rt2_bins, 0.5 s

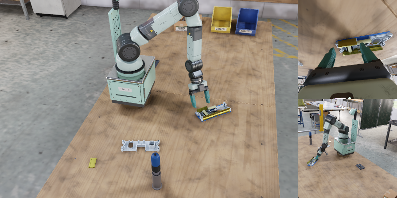R 399 -19 57, 28 -35 -89, 78 63 0, 77. Camera 523 -1309 1183, -24 72 -65, 96 27 -5

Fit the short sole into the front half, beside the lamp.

0 122 94 144 141 145 142 67
